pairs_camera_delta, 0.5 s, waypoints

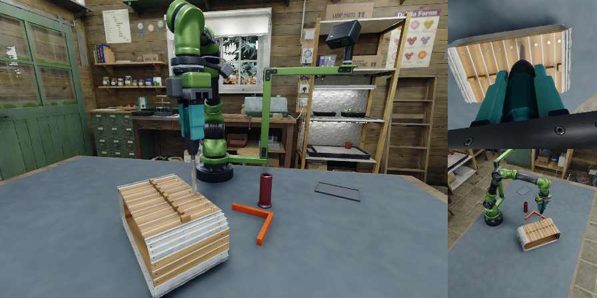R -70 -37 459, 2 96 27, 62 21 -76, 31. Camera 366, 0 -97 -26

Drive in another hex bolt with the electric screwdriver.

position x=+1 y=+10 z=+3 rotation rx=-0.1 ry=-0.1 rz=+0.0 grip=-30
